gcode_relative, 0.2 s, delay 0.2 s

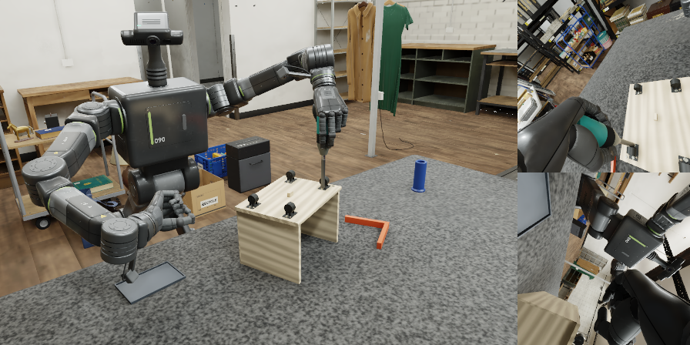R 511 -132 176, 8 98 -15, -99 10 8, 2, tips 18 35 106, 18 60 108, 6 43 74, -10 40 66, -21 39 59. L 604 207 304, 0 3 -100, -87 50 1, 27, tips 15 -21 124, 24 -63 125, 6 -63 125, -11 -43 56, -22 -42 51. Base. Camera 1324 -484 600, -78 52 -35, 57 82 -4

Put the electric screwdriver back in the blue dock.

T2 G91 G1 X0.1 Y-2.7 Z8.3 A0.0 B0.0 C0.0 S12.6
